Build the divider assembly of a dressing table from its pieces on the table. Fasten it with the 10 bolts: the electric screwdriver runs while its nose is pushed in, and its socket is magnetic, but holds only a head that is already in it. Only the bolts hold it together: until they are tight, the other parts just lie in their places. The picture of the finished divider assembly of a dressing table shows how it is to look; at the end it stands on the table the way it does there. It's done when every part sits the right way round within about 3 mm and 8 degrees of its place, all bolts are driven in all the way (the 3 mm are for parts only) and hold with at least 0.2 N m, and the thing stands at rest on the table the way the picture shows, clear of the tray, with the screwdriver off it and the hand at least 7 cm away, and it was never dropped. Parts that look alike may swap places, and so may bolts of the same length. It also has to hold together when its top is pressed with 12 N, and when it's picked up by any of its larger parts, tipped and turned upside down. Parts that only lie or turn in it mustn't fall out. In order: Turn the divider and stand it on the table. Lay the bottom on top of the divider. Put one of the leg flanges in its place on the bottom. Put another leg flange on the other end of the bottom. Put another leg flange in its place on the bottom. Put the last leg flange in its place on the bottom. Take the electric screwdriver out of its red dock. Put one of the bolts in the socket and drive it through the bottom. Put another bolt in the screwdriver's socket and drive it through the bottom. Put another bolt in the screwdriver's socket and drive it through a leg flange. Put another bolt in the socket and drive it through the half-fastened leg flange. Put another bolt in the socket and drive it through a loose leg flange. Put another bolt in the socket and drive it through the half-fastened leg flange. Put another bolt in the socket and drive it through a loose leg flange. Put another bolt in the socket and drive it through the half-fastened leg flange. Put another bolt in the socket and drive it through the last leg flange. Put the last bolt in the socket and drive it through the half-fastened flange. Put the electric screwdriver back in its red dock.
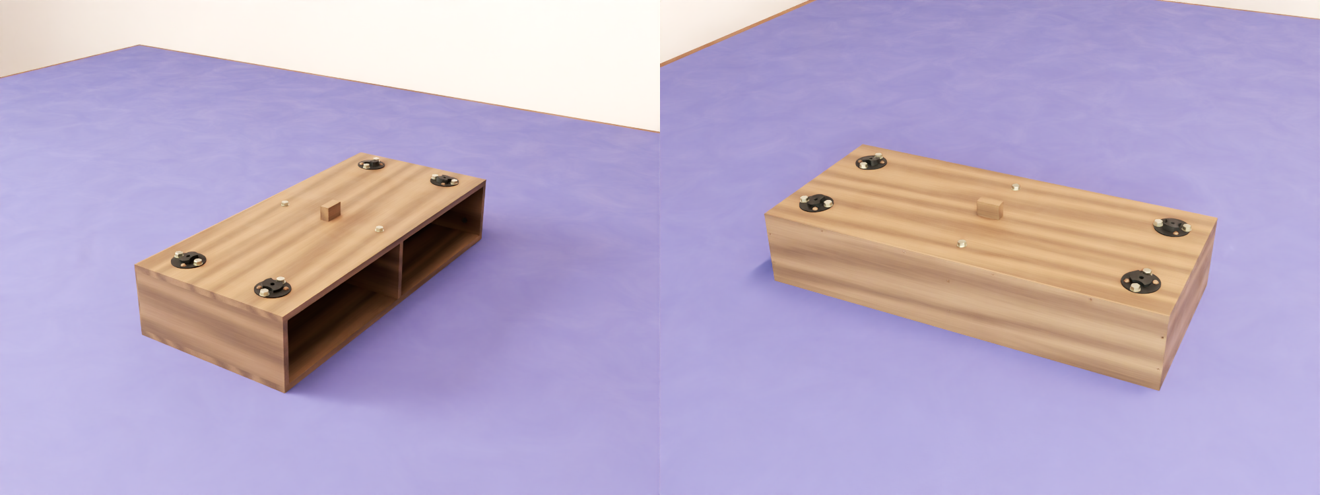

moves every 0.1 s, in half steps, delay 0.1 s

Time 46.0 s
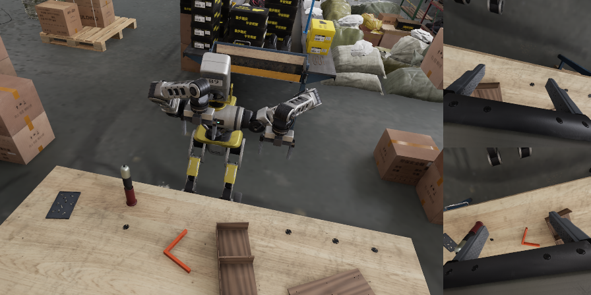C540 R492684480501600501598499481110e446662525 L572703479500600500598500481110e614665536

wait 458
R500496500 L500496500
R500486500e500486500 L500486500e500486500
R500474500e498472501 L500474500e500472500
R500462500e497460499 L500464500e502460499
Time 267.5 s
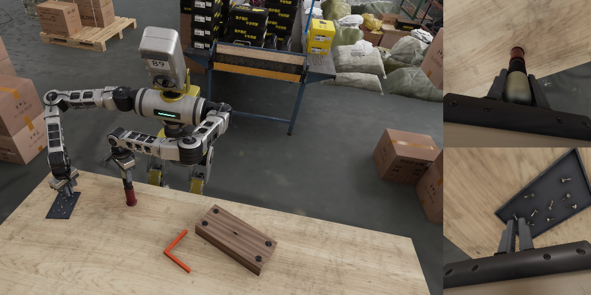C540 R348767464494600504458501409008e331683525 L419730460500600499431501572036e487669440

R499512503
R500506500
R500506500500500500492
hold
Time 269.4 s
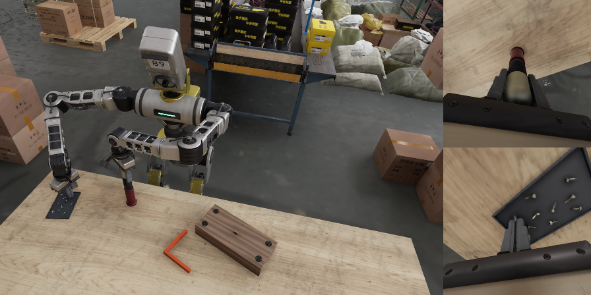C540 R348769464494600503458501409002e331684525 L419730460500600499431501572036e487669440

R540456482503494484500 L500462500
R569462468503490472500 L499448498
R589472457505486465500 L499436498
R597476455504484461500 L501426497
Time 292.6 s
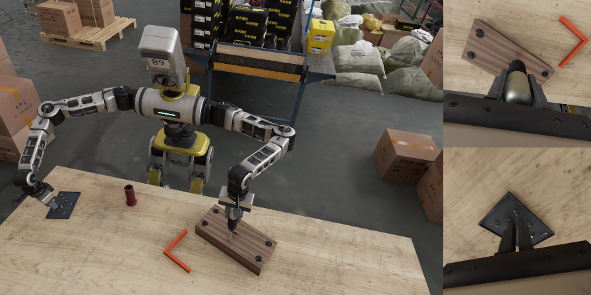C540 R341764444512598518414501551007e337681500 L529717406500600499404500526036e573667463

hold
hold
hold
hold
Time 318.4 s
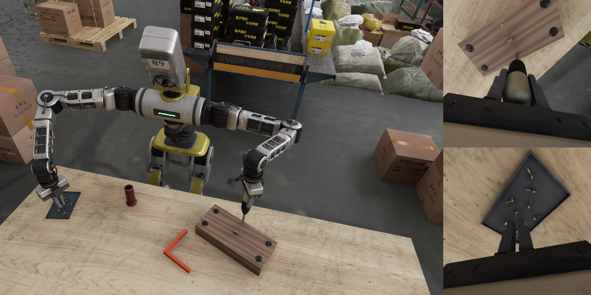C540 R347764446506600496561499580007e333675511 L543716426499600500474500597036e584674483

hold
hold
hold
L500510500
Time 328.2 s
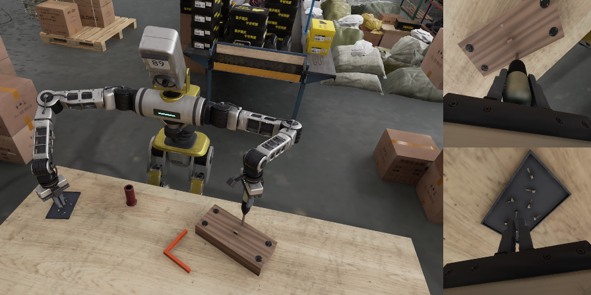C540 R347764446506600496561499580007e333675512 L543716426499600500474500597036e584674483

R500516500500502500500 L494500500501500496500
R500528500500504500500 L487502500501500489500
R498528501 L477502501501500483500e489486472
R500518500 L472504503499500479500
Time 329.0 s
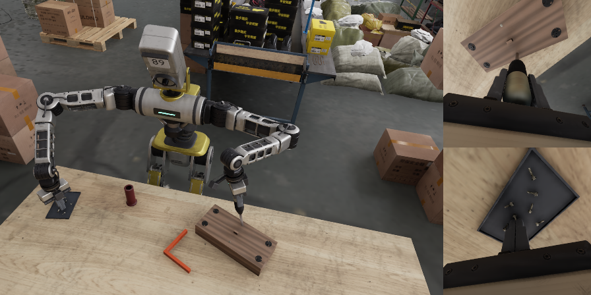C540 R347769446506600496562499578000e334676509 L534717426523597499475507597036e579670472

L475508502500500481500
L479506501501500485500
L487502500501500489500
R500496500 L494496500
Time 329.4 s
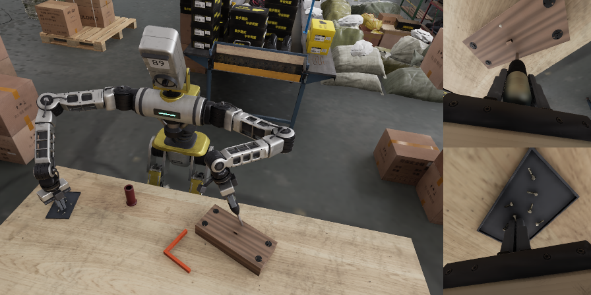C540 R347769446506600496562499578002e334677509 L529719426536593499476510597036e572668463

R500478500 L496486501501500497500
R508460497499490498500 L498478501
R528460495497470492500 L500472500e498484501
R545468489497452486500 L497472499
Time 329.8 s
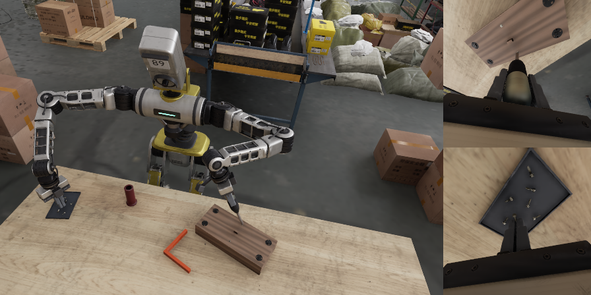C540 R349764446508600496557499582002e333675511 L528716426537593500476510597036e571667461

R552480487496442482500 L496468499e496474501
R556486483494438481500 L489464499498500501500e494466500
R558490485491438480500 L472466499497496505500e485464492
R557490483489438480500 L456472496498494507500e476462485
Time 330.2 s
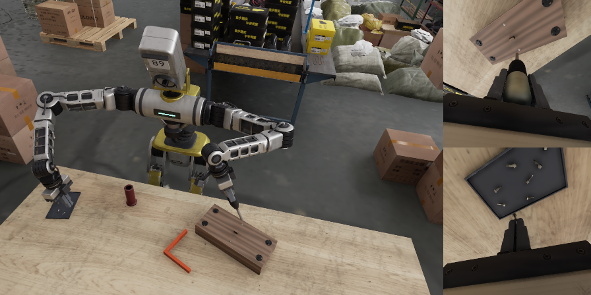C540 R360759443522598498517498599002e334675509 L527709426536593499476510597036e570662461

R556490483485438480500 L447476494498494507500e467456484
R556488485482440479500 L444476496498494507500e465454484
R556486485480440479500 L444476498498492507500
R556486483478442480500 L446478495497492509500
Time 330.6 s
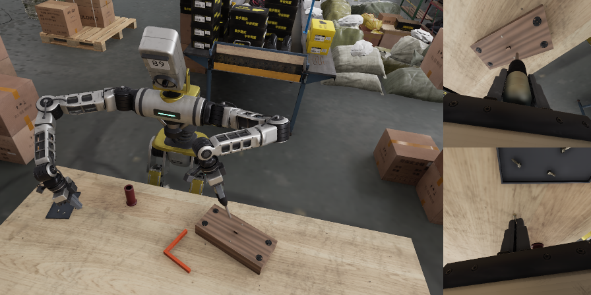C540 R373757440537593501472510595002e335677504 L515704425531595500471510595036e563653458

R556488485478442478500 L445480493497492509500
R556488485475444477500 L444478496498494507500e465478482
R556488485471444478500 L444478496498494507500
R556486483469446477500 L444476496499492509500
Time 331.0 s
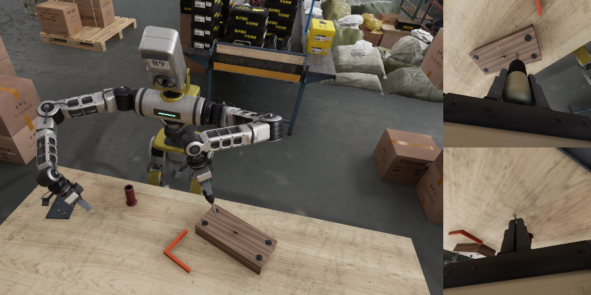C540 R385754436551586504439533572002e338680499 L503700424525597500465509593036e556649454

R556486483469448477500 L444476496499492509500
R554486484466448475500 L444478496499492509500
R554486486465450476500 L444478496499492509500
R554486486462452475500 L443478494499492509500
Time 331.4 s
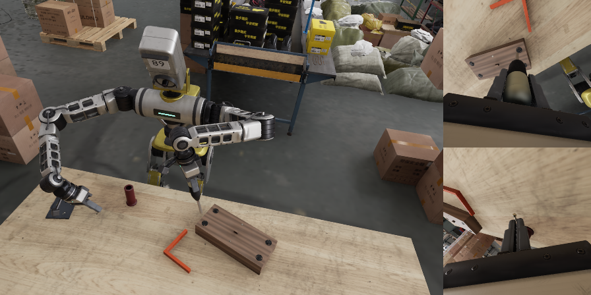C540 R397751433564577507426559533002e340685495 L491695423518598500458508591036e548645450

R556486485460454475500e518518477 L443476494499494509500
R556486483460454475500 L444476496496494508500
R556484483458456474500 L444478498498492507500
R554486484455460473500 L444480496499492509500
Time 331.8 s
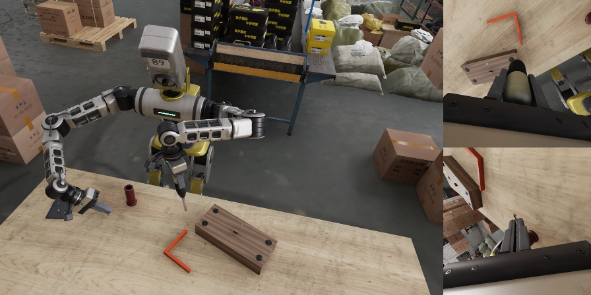C540 R409748429574566510435575487002e344689490 L479691422513599500453506588036e540642447

R554486484453462474500 L444478496499492509500
R556486483453462474500 L444478498499492509500e460488499
R556484483451464472500 L444478496499492509500
R554484484451466472500 L446478495499494509500
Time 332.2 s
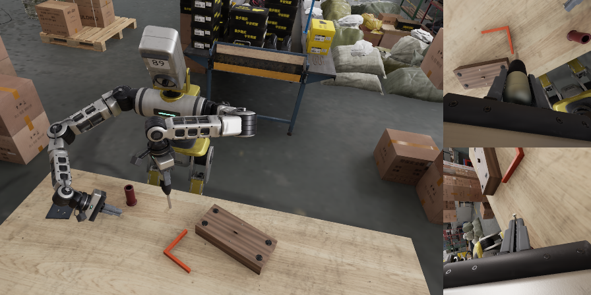C540 R421745426584553512460574445002e349696485 L466687421506600500447503585036e531640446

R554484484449470473500 L450480496501494508500
R554484486448472471500 L459490497500494506500
R554484486446474472500 L470504498499496504500
R554484484446476472500 L481512500
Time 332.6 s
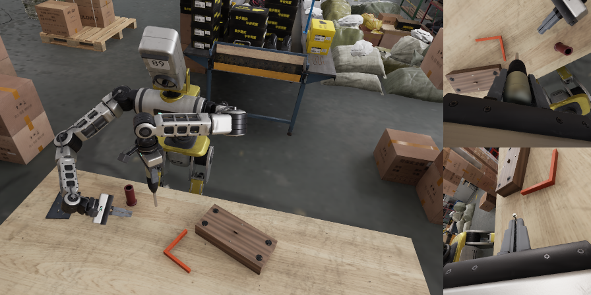C540 R433741422591539513490551415002e356704481 L456684420501600500443500582036e523639445

R554484484444478472500 L492514501
R554484486446480472500e540522480 L498512501501500502500
R558480491454484475500
R557478493465490482500 L502500499
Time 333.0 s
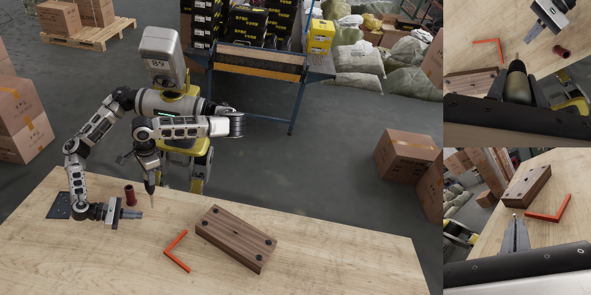C540 R445738419596525515512513402002e365710478 L454687420499600500443500582036e522640444

R546480499480496492500
R530486502
R515494501499500498500
hold
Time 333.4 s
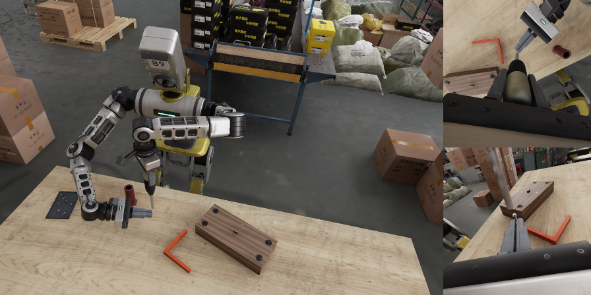C540 R454734419597521515515500401002e369712475 L455687420499600500443499582036e522641444

hold
hold
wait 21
R498498501
R482500498
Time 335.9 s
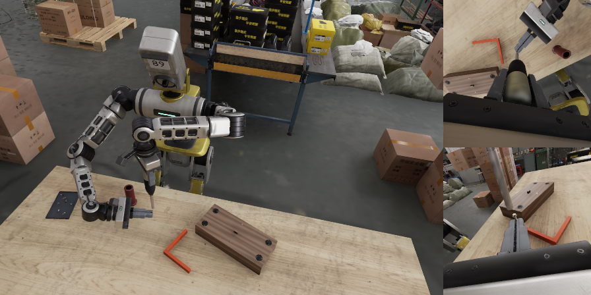C540 R454734419597521515515500401002e370712475 L455687420499600500443499582036e522641444

R462504494501500502500
R447510499516504509500
R439512506535510518500
R439516512549516526500
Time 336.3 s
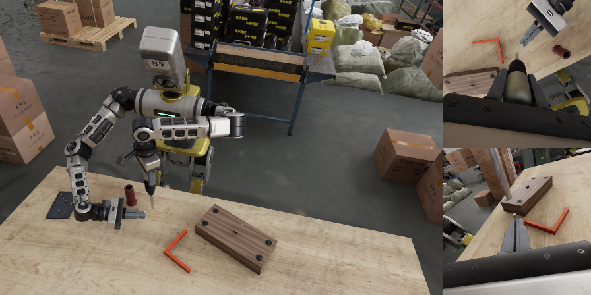C540 R445735418596524515513509401002e367711476 L455687420499600500443499582036e522641444

R442518515554520528500
R446518516556522530500
R447516518556524530500
R447516518554528528500
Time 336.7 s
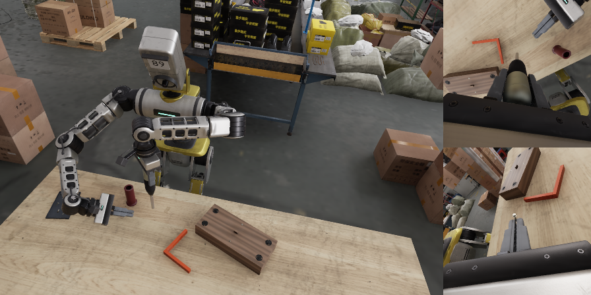C540 R432739422591539513492549413002e358705480 L455687420499600500443499582036e522641444

R444516517554530528500
R444516517552532529500
R445518519552534529500
R445518519549536528500
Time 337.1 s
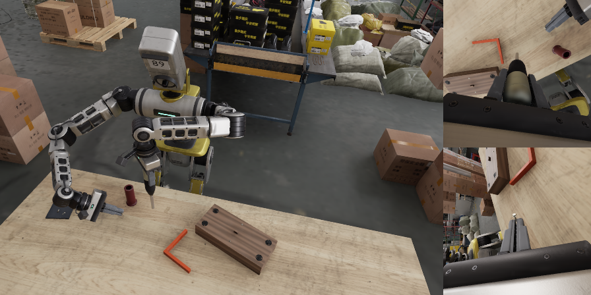C540 R420743425584553511462573443002e350698485 L455687420499600500443499582036e522641444

R444516517548538528500
R444516517547542526500e477462518
R444516517545544527500
R444516517542544526500
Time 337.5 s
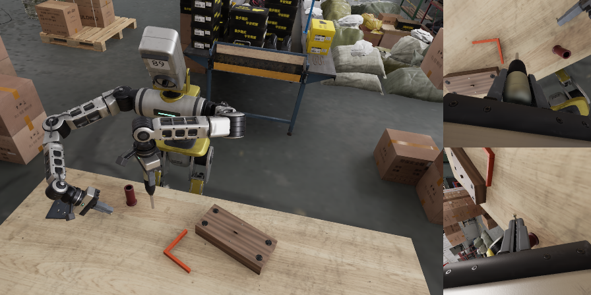C540 R408746429575566509436575487002e345691489 L455687420499600500443499582036e522641444

R444516517542546526500
R444516517541548526500
R444514517538550525500
R444514517535552524500
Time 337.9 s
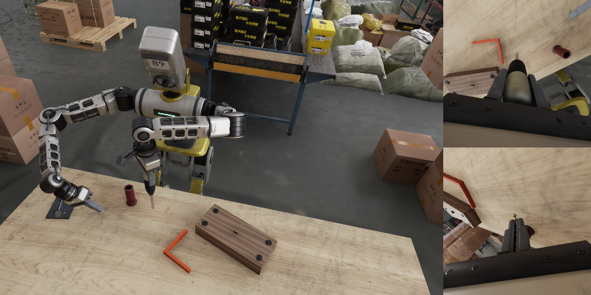C540 R396750433563577506426558533002e341685494 L455687420499600500443499582036e522641444

R444514517534554525500
R444514517531554523500
R444514517529556524500
R443514517529558522500
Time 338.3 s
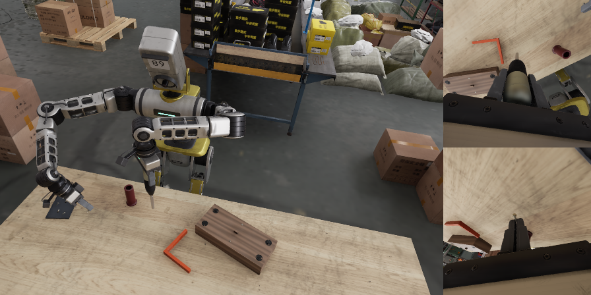C540 R384753436551586503439533572002e338681499 L455687420499600500443499582036e522641444

R442514515527558523500
R444516515522560522500
R444514517520560523500
R445514519518562521500e492484520
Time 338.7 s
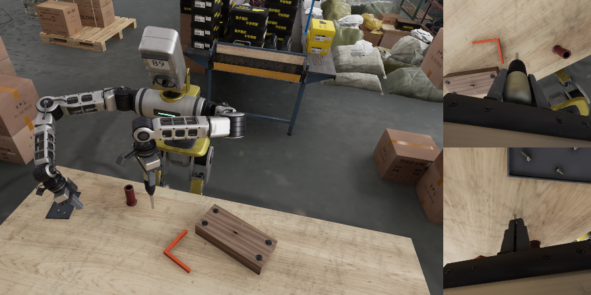C540 R372756439536593501474509596002e336678503 L455687420499600500443499582036e522641444

R443514519515564520500
R444514517513564519500
R443512517511562520500
R444512517509562520500
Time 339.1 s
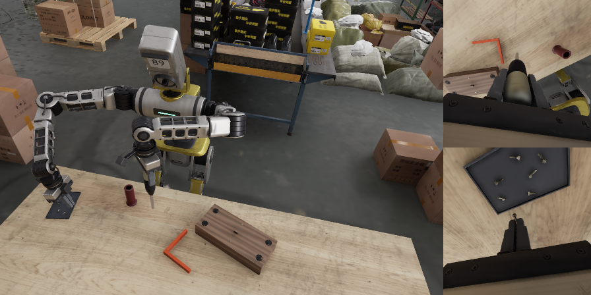C540 R359759443521598498521498598002e334675508 L455687420499600500443500582036e522640444

R444514517506562519500
R457522510503550514500
R471536508501534510500
R485538505500518506500
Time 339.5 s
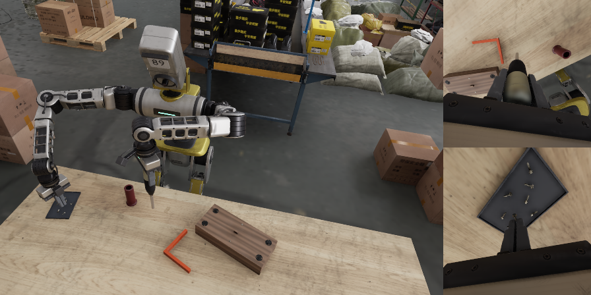C540 R349764446508600496558499581002e333675512 L455687420499600500443500582036e522640444

R494530502501506502514
R498518501500500500507
hold
hold
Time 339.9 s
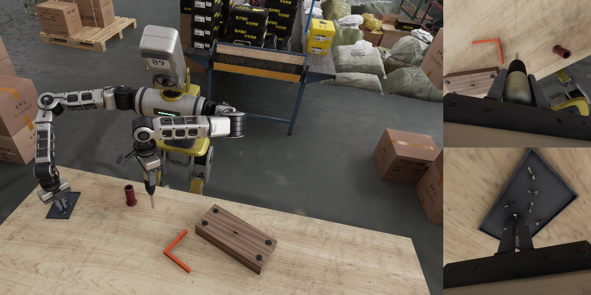C540 R347769446506600495562500578007e333677510 L455687420499600500443500582036e522640444

hold
R501494502
R501482502
R503474501
